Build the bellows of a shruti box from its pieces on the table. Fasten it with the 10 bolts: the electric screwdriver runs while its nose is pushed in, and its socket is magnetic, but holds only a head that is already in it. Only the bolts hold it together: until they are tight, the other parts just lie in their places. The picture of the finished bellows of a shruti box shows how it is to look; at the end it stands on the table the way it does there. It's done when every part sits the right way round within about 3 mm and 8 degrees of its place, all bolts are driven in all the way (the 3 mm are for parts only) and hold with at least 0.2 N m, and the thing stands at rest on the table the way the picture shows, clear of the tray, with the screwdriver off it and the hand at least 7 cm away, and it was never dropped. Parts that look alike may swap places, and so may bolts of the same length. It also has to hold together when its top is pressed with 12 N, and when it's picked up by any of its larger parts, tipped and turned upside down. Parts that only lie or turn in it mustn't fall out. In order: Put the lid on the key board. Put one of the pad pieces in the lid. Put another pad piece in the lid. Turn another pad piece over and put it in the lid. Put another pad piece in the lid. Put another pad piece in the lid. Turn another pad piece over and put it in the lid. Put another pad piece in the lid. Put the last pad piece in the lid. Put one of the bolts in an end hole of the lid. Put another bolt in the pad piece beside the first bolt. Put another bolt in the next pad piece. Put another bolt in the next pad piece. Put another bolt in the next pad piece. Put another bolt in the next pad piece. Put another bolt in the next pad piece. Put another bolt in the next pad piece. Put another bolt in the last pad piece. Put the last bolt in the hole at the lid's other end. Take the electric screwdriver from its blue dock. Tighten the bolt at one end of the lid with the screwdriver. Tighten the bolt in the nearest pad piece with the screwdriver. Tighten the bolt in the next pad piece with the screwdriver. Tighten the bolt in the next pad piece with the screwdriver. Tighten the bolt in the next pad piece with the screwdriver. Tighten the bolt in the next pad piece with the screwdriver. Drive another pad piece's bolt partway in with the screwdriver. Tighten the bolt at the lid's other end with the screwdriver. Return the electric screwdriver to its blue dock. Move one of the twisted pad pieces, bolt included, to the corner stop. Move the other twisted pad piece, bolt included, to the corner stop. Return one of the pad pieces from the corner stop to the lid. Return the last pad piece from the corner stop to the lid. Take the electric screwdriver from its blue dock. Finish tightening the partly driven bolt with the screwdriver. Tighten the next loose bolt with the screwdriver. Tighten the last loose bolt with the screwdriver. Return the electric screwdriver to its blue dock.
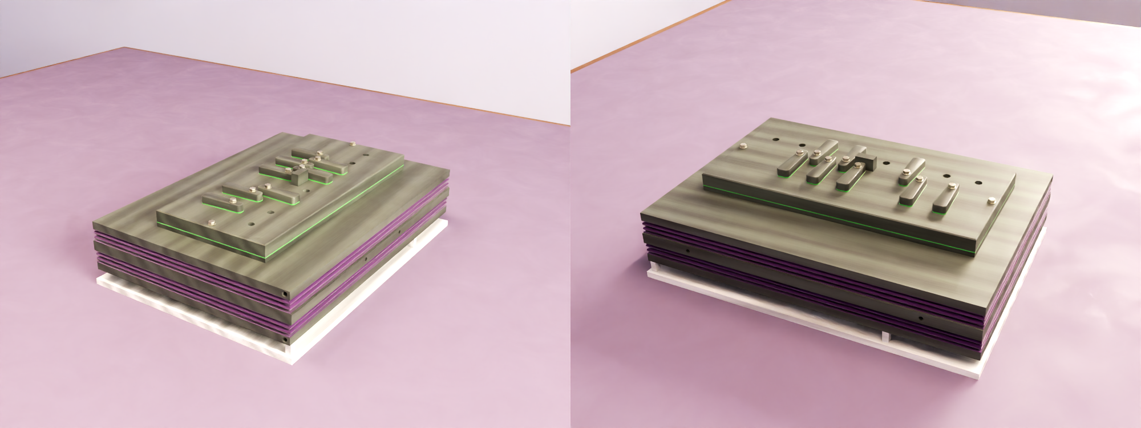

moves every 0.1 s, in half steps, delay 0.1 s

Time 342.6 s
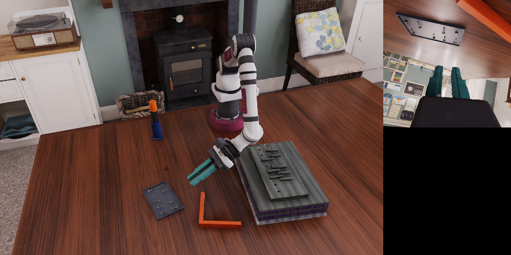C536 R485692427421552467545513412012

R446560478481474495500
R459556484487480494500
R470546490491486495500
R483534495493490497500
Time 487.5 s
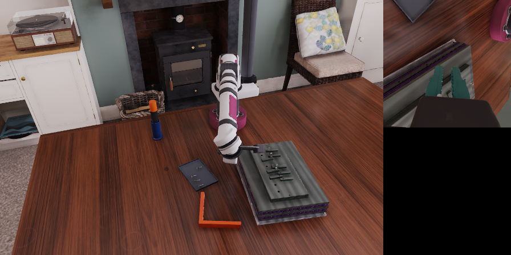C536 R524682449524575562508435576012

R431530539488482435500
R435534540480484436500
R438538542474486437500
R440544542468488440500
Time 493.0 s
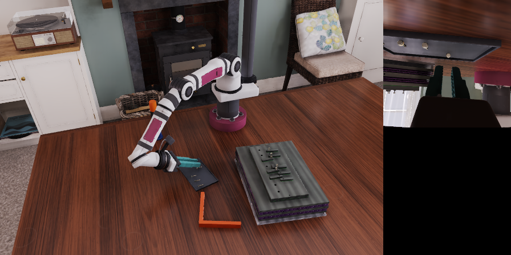C536 R496708469577550540453501588012

R500518500
R500514500
R500510500
R502506498
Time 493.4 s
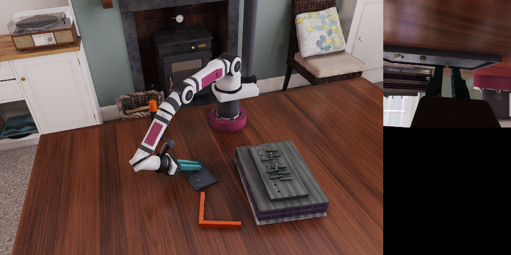C536 R497711469577550541453501588012

R502504498
R500502500
hold
hold
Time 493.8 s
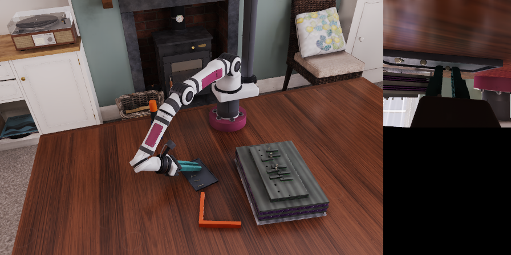C536 R497712469577550540453501588012

R500502500500500500488
hold
hold
hold
hold
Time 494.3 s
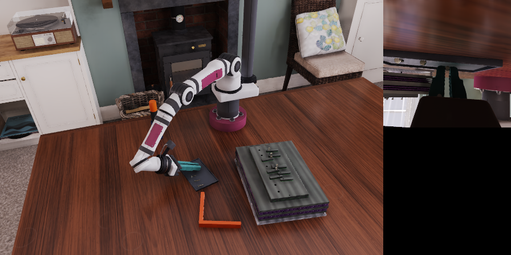C536 R497712469577550541453501588006

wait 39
R502496498
R504486497500500502500
R507470495505498507500
R515454492510494515500
R528442484516492526500
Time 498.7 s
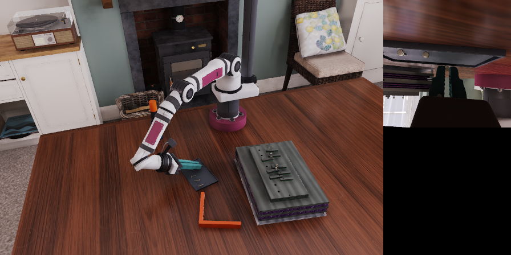C536 R499706468573553544451495587006

R541434475522490535500
R550432470523490543500
R556432467520492552500
R559436464516494554500
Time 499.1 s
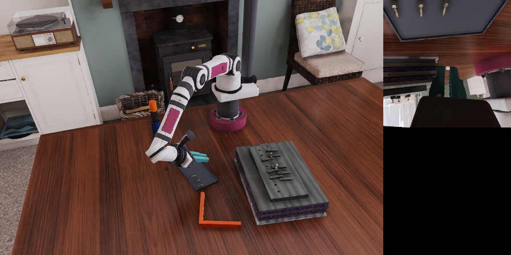C536 R507693463553564556451469582006

R563440464513496555500
R567446463505498558500
R571452465497500559500
R577464464489502558500
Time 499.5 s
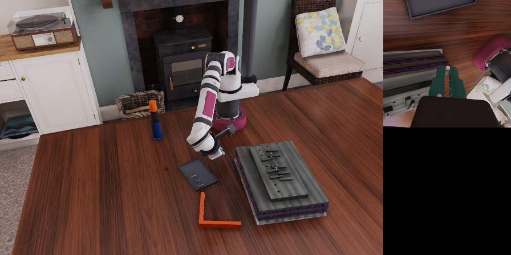C536 R523679454515578561471445578006

R581476461481504558500
R585486462474506553500
R587494462467508548500
R588502464460510543500
